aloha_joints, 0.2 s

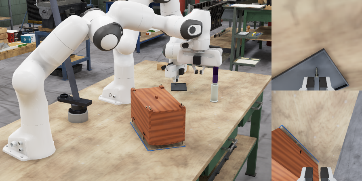R joints 32 46 29 65 -22 74 -37, 545 215 266, 0 0 -100, 99 10 0, 11. L joints -39 22 -22 149 37 13 -106, 208 747 35, 0 0 -100, 17 99 0, 7. Camera 1131 -1455 757, -46 83 -32, 88 48 -1
[-0.679, 0.377, -0.392, 2.605, 0.643, 0.229, -1.849, 0.08, 0.555, 0.799, 0.511, 1.132, -0.376, 1.298, -0.641, 0.14]

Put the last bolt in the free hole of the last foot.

[-0.733, 0.406, -0.342, 2.595, 0.686, 0.205, -1.898, 0.10, 0.556, 0.799, 0.511, 1.132, -0.376, 1.298, -0.641, 0.14]
